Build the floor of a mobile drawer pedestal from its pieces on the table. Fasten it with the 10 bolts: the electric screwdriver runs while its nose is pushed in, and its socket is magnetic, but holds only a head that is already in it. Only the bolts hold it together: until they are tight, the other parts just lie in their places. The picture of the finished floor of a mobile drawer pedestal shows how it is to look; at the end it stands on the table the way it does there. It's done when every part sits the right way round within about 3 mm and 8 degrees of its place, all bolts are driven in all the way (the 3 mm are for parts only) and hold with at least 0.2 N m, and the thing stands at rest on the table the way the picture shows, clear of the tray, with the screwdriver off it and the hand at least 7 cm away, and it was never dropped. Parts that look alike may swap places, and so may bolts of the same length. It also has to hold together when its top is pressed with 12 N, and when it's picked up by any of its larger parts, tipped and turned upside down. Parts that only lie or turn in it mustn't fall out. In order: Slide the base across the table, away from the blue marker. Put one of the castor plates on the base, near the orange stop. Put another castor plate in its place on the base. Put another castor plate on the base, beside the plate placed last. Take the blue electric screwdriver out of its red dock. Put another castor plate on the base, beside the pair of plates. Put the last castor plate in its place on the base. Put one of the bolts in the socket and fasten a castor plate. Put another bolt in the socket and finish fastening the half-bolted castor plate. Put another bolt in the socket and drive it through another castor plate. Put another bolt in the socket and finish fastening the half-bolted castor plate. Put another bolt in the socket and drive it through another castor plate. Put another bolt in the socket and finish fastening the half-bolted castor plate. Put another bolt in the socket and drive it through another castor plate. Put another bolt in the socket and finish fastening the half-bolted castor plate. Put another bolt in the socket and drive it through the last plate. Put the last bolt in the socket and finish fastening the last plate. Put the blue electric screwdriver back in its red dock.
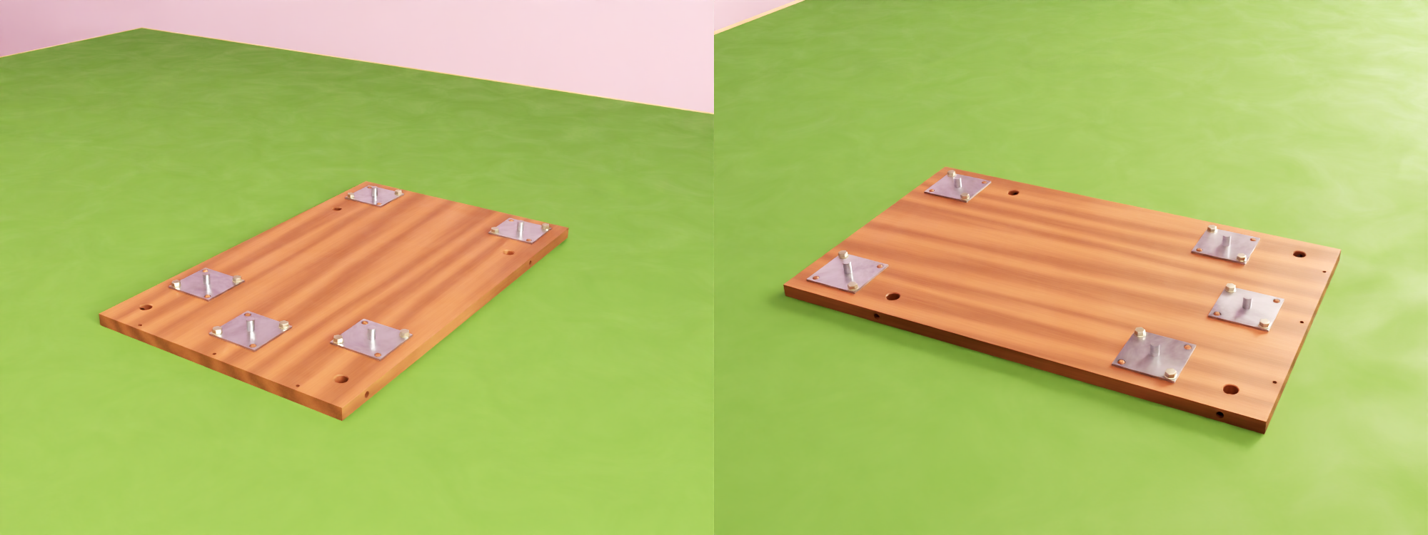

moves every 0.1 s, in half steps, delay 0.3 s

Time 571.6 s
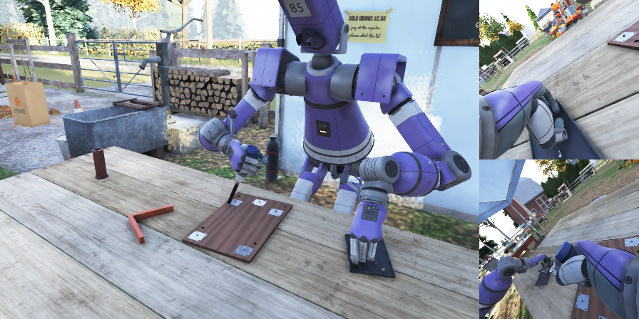C521 R523589469593534484479512403000t534566602i520538568m505537567r490534561e483597571 L570626413498600496544504590004t517467606i518439608m507457574r490460566e649592470

R501486499t499503497
hold
hold
hold
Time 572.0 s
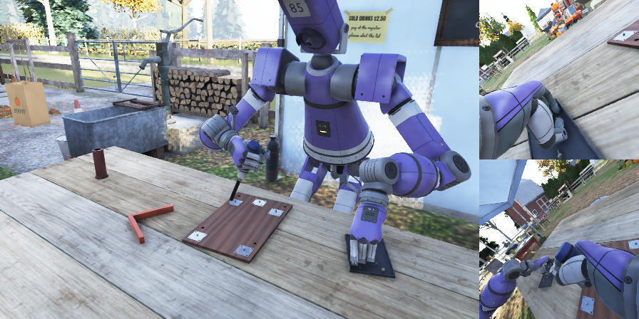C521 R524585468593532484479511403000t534566602i520538568m505537567r490534561e482597569 L570627413498600496544504590004t517467606i518439608m507457574r490460566e649593470

Rr500510492
hold
Rt499503499m500507492 L500502500t500500501i499499500
L500504500
hold
Rr499510492
hold
L500506500
L500504500
Li500501499
Rm500507491 Lt501498499i501503499m500500499r500500499
Lt501496498i501504498m500500497r500500497
hold
Li500502499m500500497r500500497
L500500500t500499500m500500497r500500497
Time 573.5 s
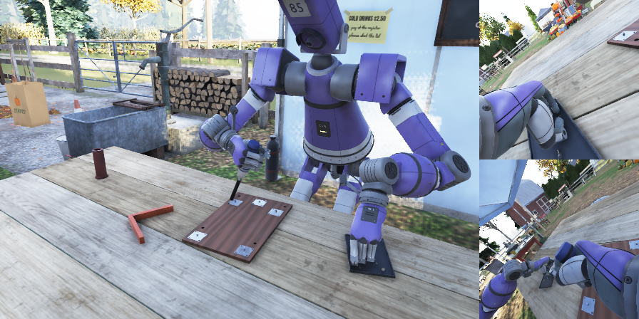C521 R524584468593532484479511403000t534565602i520538568m505537567r491534561e482597569 L570627413498600496544504590004t517467606i518439607m507457574r490460566e649593470

Li500501500m500500497
Lt500499500i500501500m500500497r500500497
Lt500499500i500502500m500500497r500499497
Lt500498500m500500497
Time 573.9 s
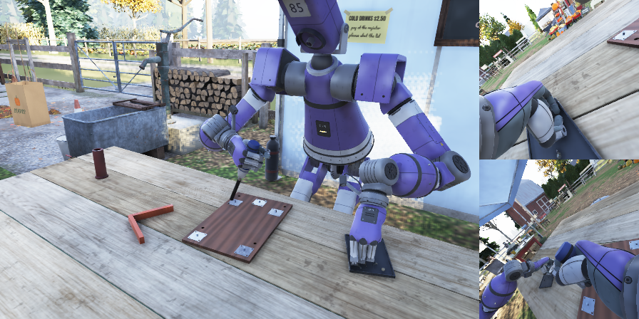C521 R524584468593532484479511403000t534565602i520538568m505537567r491534561e482597569 L570627413498600496544504590000t518463604i519443606m507456570r490460562e649593470

L500494500t500500501i500500501m500499498
Lt500499500i500501500r500499499
L500502500t500498500i500502500
Rt499504498 L500502500m500500499r500499499
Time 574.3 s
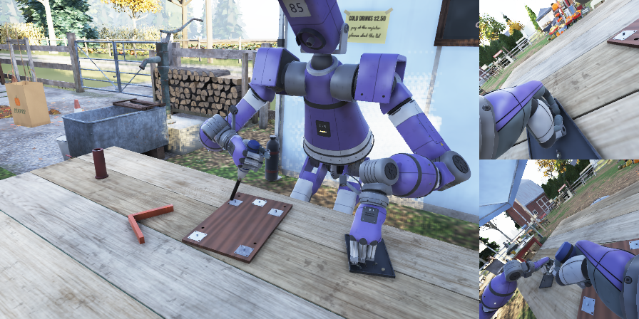C521 R524584468593532484479511403000t534565602i520538568m505537567r491534561e482597569 L570627413498600496544504590000t518462604i519444606m507456566r490459558e649593470

L500498500
Rr498510492 Lt500498500i500502500
Rt499504497
hold
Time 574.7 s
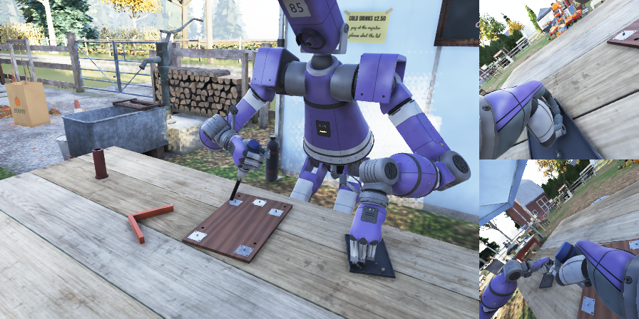C521 R524584468593532484479511403000t534565602i520538568m505537567r491534561e482597569 L570627413498600496544504590000t518460605i519445606m507456565r490458558e649593470

Lt500498499i501503499
Lt500497499
hold
Rr499510492
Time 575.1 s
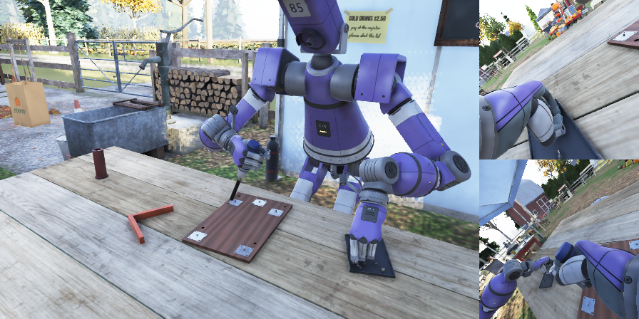C521 R524585468593532484479511403000t534565602i520538568m505537567r490534561e482597569 L570626413498600496544504590000t518460605i519446607m507456564r490458557e649593470

hold
hold
Rr500510493
hold
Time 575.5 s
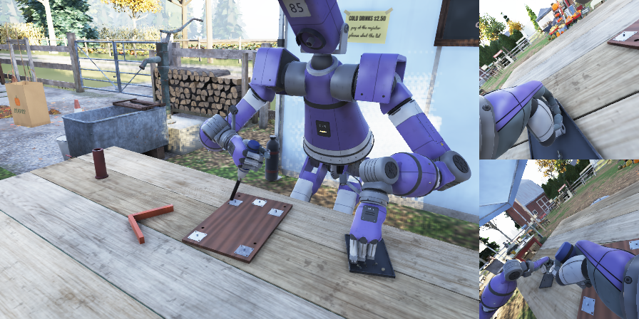C521 R524585468593532484479511403000t534565602i520538568m505537567r490534561e482597569 L570626413498600496544504590000t518459606i520446607m507456564r490458557e649593470

hold
Rr499510492
Rt499501499
hold
Rt499500500
hold
Rt500501500
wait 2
R500498500
L500498500
R500494497499500499500 L500492500
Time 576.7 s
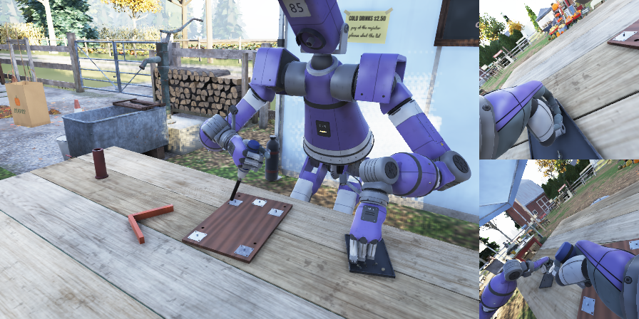C521 R524585468593532484479511403000t535564603i520538568m505537567r491534562e482597569 L570626413498600496544504590000t518459606i520446607m507456564r490458557e649593470

R503492494499498496500 L500486500
R504488490497498492500 L501480501500504500500
R507482487496496490500 L499474501500508500500
R507478484494496489500 L496472504501518499500
R507478484494496486500 L492474508501532496500
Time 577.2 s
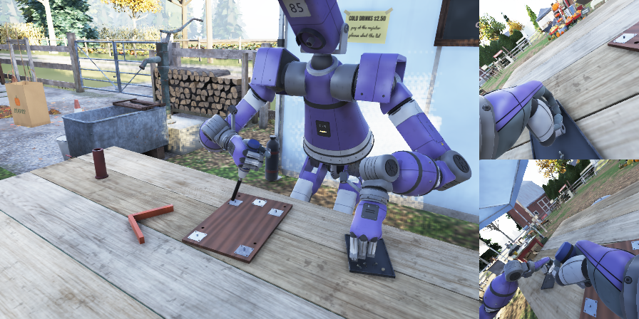C521 R524584468594530484480511403000t535564603i520538568m505537567r491534562e483597568 L570625413498600496544504590000t518459606i520446607m507456564r490458557e649592469

R507480484494498486500 L489476511501546496500
R508478483494496486500 L487478513501560496500
R508476483494496486500 L486480514501566496500
R507476482494496486500 L486482517500570494500
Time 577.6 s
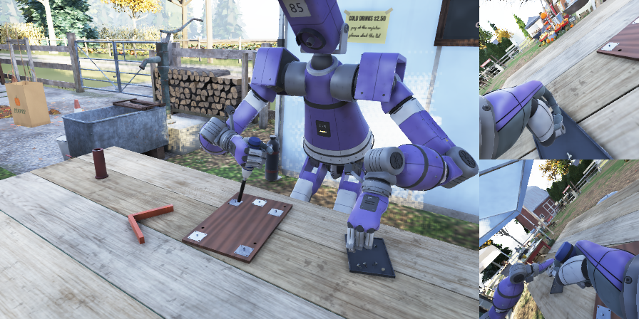C521 R525579465597520486484509402000t535564603i520538568m505537567r491534562e485599564 L570620414499600496556503583000t518459606i520446607m507456564r490458557e651589466

R507476482494496486500 L484482518497570494500t501497498
R508478483494496486500 L484482518493570493500
R508478483496498484500 L484482518492570492500
R507478484494498486500 L484482518490568493500t501497499
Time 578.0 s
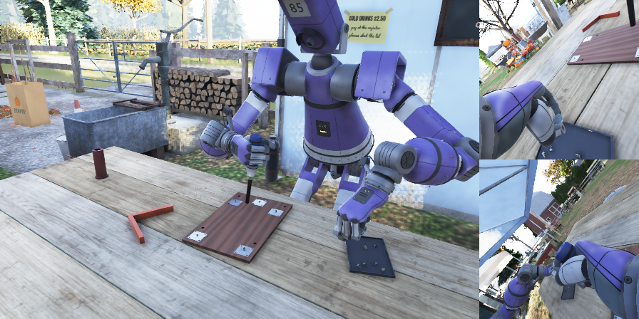C521 R527574461599507488488506401000t535564603i520538568m505537567r491534562e488601559 L566615418502600496589500545000t518459606i520446607m507456564r490458557e654580461

R507476484494496486500m500506490 L484484518487568496500
R508476483494496486500 L486484520484568499500
R510478482494496486500 L487486521482568501500
R510478482494496486500m500507491r499510492 L489488520479568504500
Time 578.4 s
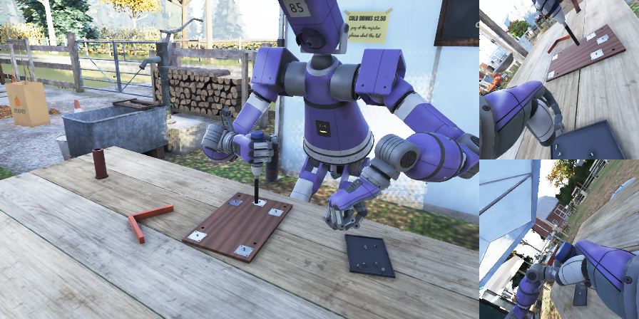C521 R529569458599497490490504401000t535564603i520538568m505537567r491534562e491602555 L564612421504599489600496503000t518459605i520446607m507456564r490458557e651576456

R511478483494496486500 L490490518479566507500
R511476483494496486500 L490492518477564511500
R510476482494496486500 L490494518476564516500
R510476482496498484500 L492498517477562520500
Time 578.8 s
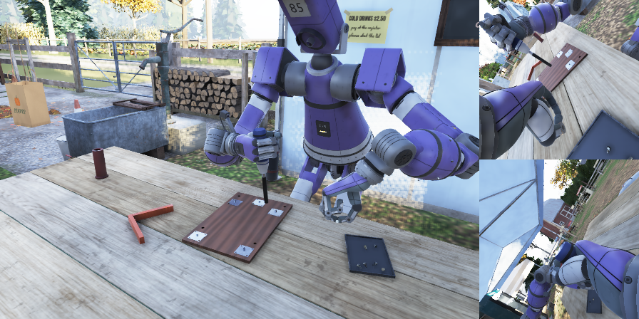C521 R531564454599484494494500400000t535564603i520538567m505537567r491534561e495603549 L560608425493596474587494451000t518459606i520446607m507456564r490458557e648575453

R511478483496498484500e507496482 L493502516480562523500
R511478483493496484500e497492483 L494502514482562527500
R508478483494496486500e496492482 L493502513485560533500
R510480482494496486500e504494479 L493504510489558537500
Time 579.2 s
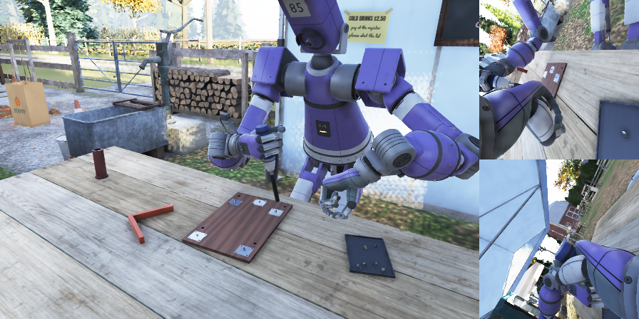C521 R533559450596472497496497400000t535564603i520538567m505537567r491534561e500604543 L557607428468589468557492419000t518459606i520446607m507456564r490458557e648575453

R513482482496498487500 L493504510492556540500
R517486483496498490500i501507490e510496482 L492504509496554541500
R518494484497498494500m500507492e501494484 L489506509499552541500
R521500482 L486504506499548538500
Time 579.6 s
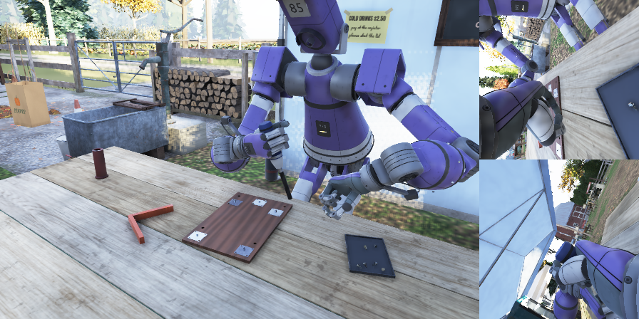C521 R535554446592462502499493400000t535564603i520538567m505537567r491534561e500603539 L555607431436574481520492402000t519459606i520446607m507456564r490458557e648578455

R521504482e507496487 L482504507499538530500
R525506483500500500500 L477502506500526520500i500503498
R523506486 L476500504500516511500
R518506487 L479500504
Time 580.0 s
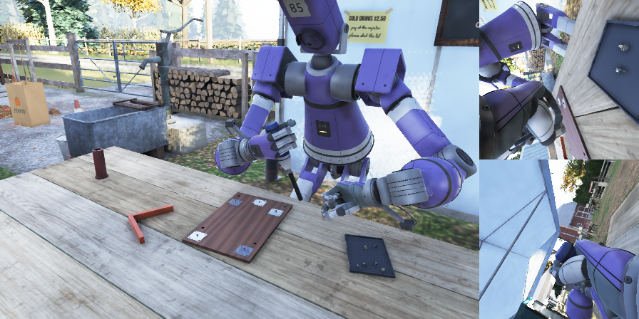C521 R539553443591458504500491400000t535564603i520538568m505537567r491534561e502602536 L552607434415553507487492401000t519459606i520446607m507456564r490458557e641584455

R511502491 L484500504
R504500496r499510493 L492500503
hold
R501500499
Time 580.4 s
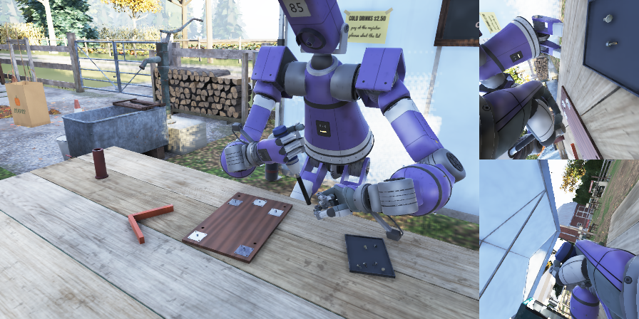C521 R542554440590457504500491400000t535564603i520538568m505537567r491534561e505602533 L547607435413546516478491403000t519459606i519446607m507456564r490458557e634586454

hold
L500500500
hold
hold
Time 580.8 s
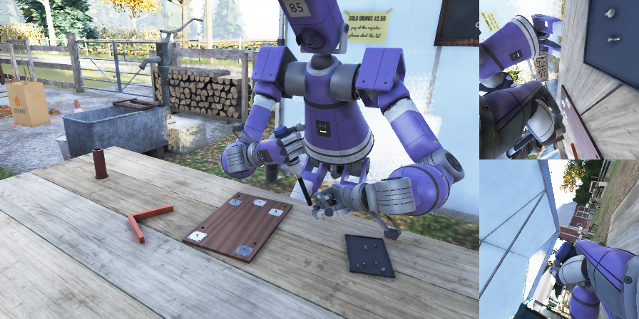C521 R543555439590458503500491400000t535564603i520538568m505537567r491534561e505602532 L546607436413547515478491403000t519459606i519446607m507456564r490458557e633586454

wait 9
L499496499
L497492497
L497490497
L497490497
L499490499
L499494501
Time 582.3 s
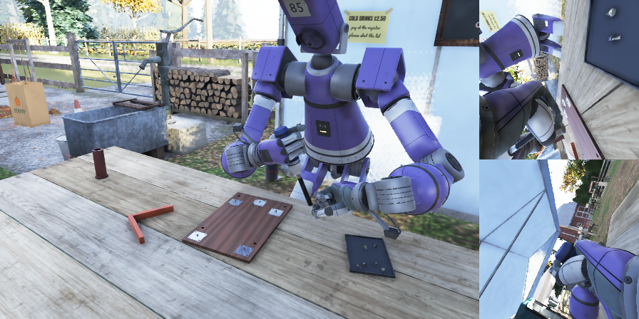C521 R543555439590458503500491400000t535564603i520538568m505537567r491534561e505602532 L546606435413547515478491403000t519459606i519446607m507456564r490458557e633586453

L500496503
L500498503
L500496503
hold
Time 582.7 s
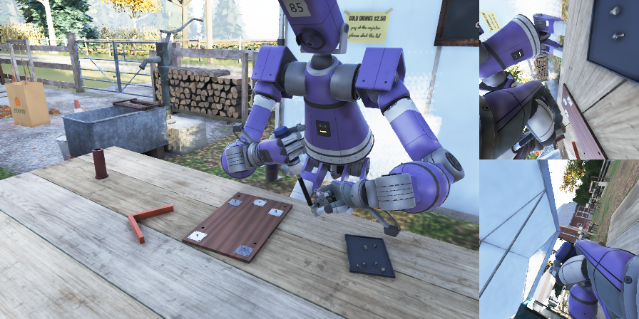C521 R543555439590458503500491400000t535564603i520538568m505537567r491534561e505602532 L545605435413547515478491403000t519459606i519446607m507456564r490458557e632585453

Ri501507491 L500496503
Rm501507492
L499498504
L499498504
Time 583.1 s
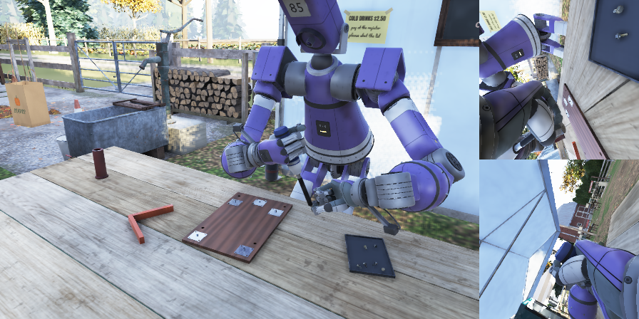C521 R543555439590458503500491400000t535564603i520538568m505537567r491534561e505602532 L545604436413547515478491403000t519459606i519446607m507456564r490458557e632585453

L499496504
hold
Ri501507490m500507492 L500496503t499496498
L500500500
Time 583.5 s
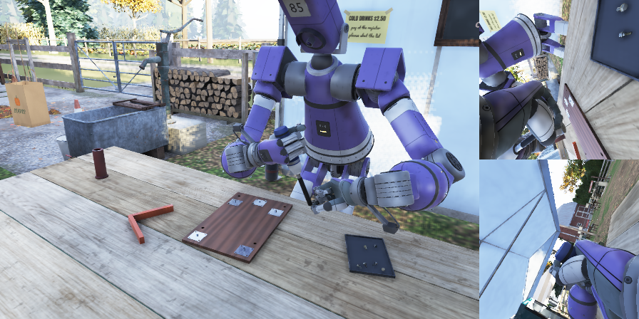C521 R543555439590458503500491400000t535564603i520538568m506537567r491534562e505602532 L545604436413547515478491403000t519459606i519446607m507456564r490458557e633585453

Rr500510492
hold
hold
Rm499507491r499510492
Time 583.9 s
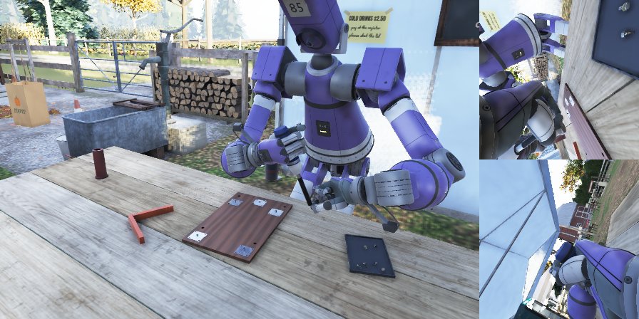C521 R543555439591458503500491400000t535564603i520538568m506537567r491534562e505602532 L545603436413547515478491403000t519459606i519446607m507456564r490458557e633585453

hold
hold
Lt500496497i501504498
Rm500507491 L497498497t500495497i501505498m500499499r500499499
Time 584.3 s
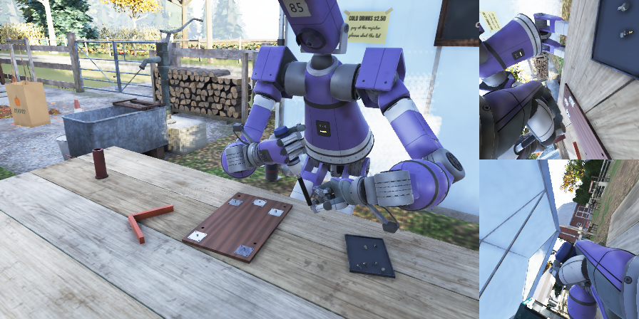C521 R543555439591458503500491400000t535564603i520538568m506537567r491534562e505602532 L545603436413547515478491403000t519459606i519446607m507456564r490458557e633585453

L494498497
L494496497
L494494500i501505497m500500499
L494494500
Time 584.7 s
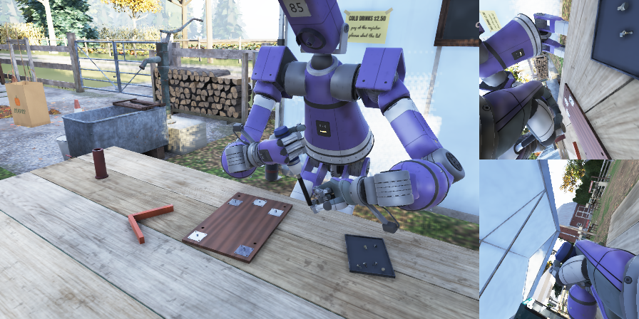C521 R543555439591458503500491400000t535564603i520538568m505537567r491534562e505602532 L545603436413547515478491403000t519459606i519446608m507455564r490457557e632585453

L493492499
L493492499
L492490500
L493490501
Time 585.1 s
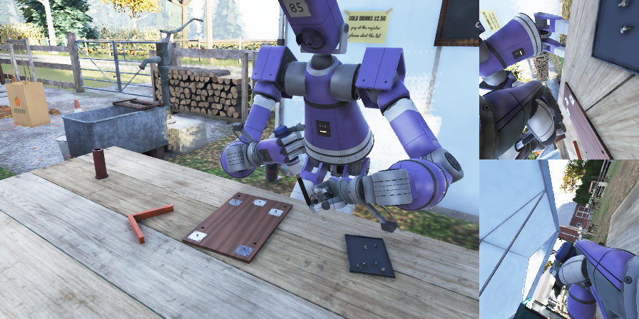C521 R543554439591458503500491400000t535564603i520538568m505537567r491534561e505602532 L544603436413547515478491403000t519459606i520446608m507455563r490457556e631585452

L493488501
hold
L494490500t498495497
Rm501507491r498510492
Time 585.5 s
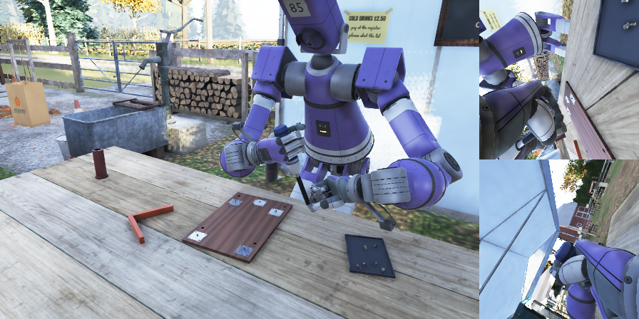C521 R543554439591459503499491400000t535564603i520538568m505537567r491534561e504601532 L543602436413547515478491403000t520459606i520446607m507455563r490457556e630585452

Ri500506489 Lt498495497
hold
Rm500507491
Li500504498
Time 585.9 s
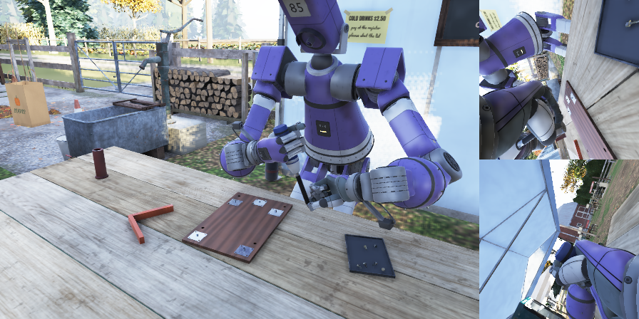C521 R543554439591460503499490400000t535564603i520538568m506537567r490534561e504601532 L543601436413547515478491403000t520459606i520447607m507455563r490457556e630585452

Rr499510493 Lt498496498i500503499m500500501
Lt498496497i500504498
Ri501507490 Lt498495497
hold
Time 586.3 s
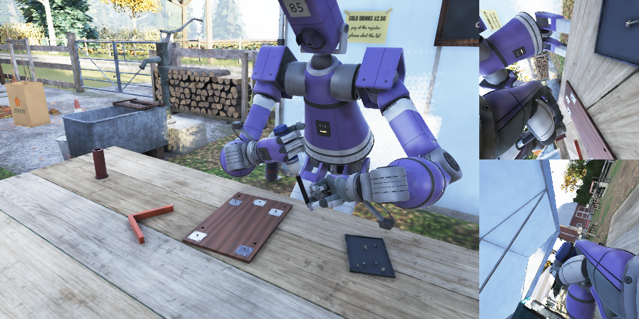C521 R543554439591460503500490400000t535564603i520538567m506537567r490534561e504601532 L543601436413547515478491403000t520459606i520447607m507455563r490457556e630585452

Li501505498
Lm500500499
hold
Rr500510493 L500496500i500504499
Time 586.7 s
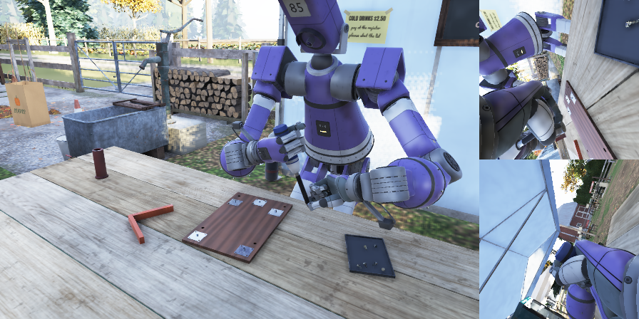C521 R543554439591460503500490400000t535564603i520538567m506537567r490534561e504601532 L543601436413547515478491403000t519458606i519447607m507455563r490457556e630585452

L504502499t498496497i500503499
L508506500t498497497m500500501
Rm499507491 L511508500i500502499r500501501
L511508500t498497498m500500502
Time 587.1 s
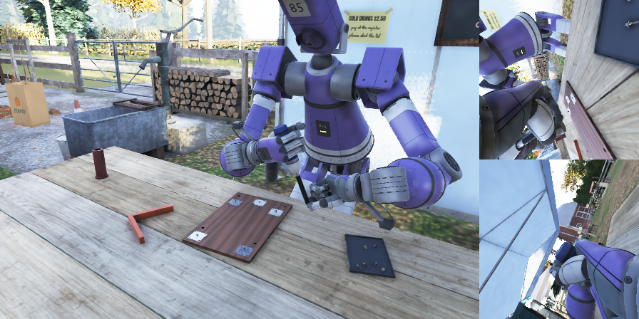C521 R543554439591460503500490400000t535564603i520538568m506537567r491534561e504601532 L543601436413547515478491403000t519459606i519447607m507455563r490457556e630585452

L510512499500500500500t498497498m500501502r500501502
L508514500i500501499m500501503
L508516500r500501502
L510514499t501498499i500502499
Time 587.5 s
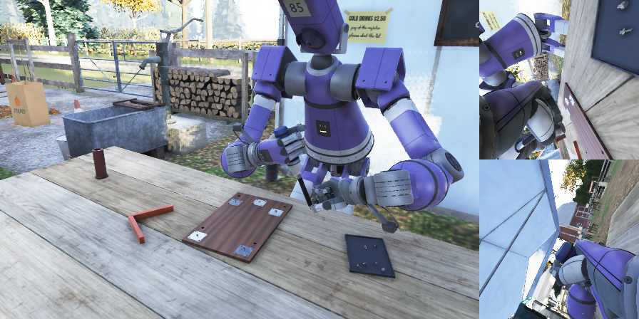C521 R543555439591458504500491400000t535564603i520538568m505537567r491534562e505602532 L545603436413546515478491403000t518459606i519447607m507455564r490458557e632585453

Rr499510492 L511512497m500500501
Rm500507491 L514508497t501499500r500500501
L518502496m500500501
L517498497
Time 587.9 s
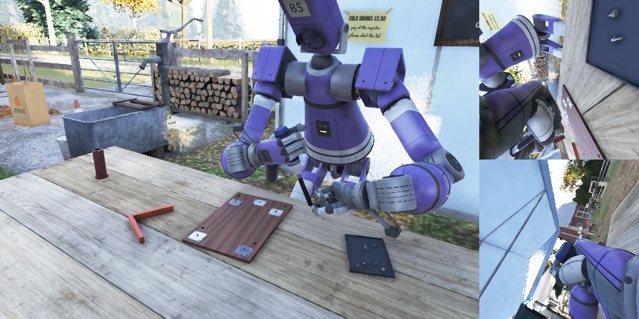C521 R543555439590457503500491400000t535564603i520538568m505537567r491534562e505602532 L547606436413546515478491403000t517458605i519447607m507456566r490459559e633586454

Rm501507492
hold
L500500500
Lm500500501
